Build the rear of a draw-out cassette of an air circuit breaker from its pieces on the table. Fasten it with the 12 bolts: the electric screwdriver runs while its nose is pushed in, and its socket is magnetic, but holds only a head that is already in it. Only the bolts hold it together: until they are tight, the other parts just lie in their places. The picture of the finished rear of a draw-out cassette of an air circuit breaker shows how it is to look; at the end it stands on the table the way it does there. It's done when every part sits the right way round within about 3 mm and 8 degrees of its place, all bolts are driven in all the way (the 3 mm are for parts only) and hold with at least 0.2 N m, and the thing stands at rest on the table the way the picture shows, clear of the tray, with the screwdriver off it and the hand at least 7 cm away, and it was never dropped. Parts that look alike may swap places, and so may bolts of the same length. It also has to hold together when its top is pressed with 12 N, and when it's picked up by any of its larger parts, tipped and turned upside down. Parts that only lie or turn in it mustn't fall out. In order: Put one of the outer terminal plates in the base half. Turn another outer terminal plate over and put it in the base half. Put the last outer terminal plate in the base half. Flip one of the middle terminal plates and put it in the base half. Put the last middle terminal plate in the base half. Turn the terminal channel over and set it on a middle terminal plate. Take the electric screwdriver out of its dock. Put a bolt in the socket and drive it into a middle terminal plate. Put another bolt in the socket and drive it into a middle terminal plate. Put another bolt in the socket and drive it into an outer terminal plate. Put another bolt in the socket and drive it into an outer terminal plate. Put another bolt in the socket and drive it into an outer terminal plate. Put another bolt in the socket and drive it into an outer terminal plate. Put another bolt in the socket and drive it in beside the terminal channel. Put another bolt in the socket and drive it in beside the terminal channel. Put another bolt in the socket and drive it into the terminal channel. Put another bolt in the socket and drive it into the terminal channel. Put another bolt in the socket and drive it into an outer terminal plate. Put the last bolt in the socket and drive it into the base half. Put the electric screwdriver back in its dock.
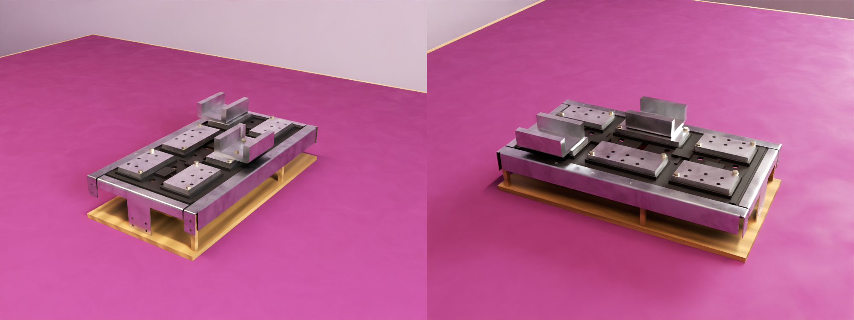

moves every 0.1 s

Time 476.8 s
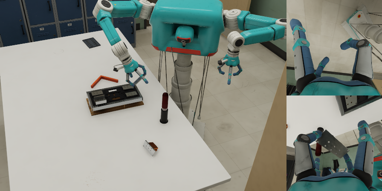C538 R492753617543590503571464561080t500453623i575500622m500546623r425500622e444678678 L617744615500600500402500520043t500528611i590500614m500472611r404500608e686686638

R461519510510509519500
R462520511509510519500 L500498501500500500500
R463519512508510520500
R463520512508510520500
R465521510507510519500
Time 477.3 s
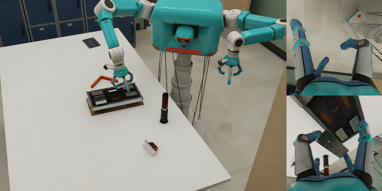C538 R470766623510598515590485541080t500453623i575500622m500546623r425500622e447675676 L617744615500600500402500520043t500528611i590500614m500472611r404500608e686686638

R469523509506509517500
R476524508504506513500
R484523505502504508500e501515494
R492518503501502504500
R498512502
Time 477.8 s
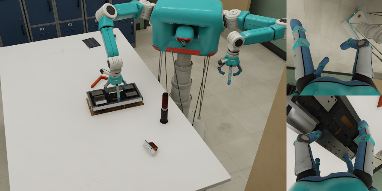C538 R460778626495598520595499532080t500453623i575500622m500546623r425500622e449681671 L617744615500600500402500520043t500528611i590500614m500472611r404500608e686686638

R500505501
hold
hold
hold
hold
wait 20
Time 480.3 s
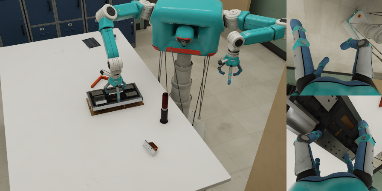C538 R460779626495598520595499532080t500453623i575500622m500546623r425500622e449682671 L617744615500600500402500520043t500528611i590500614m500472611r404500608e686686638

hold
hold
hold
hold
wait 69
R501499501500500501500
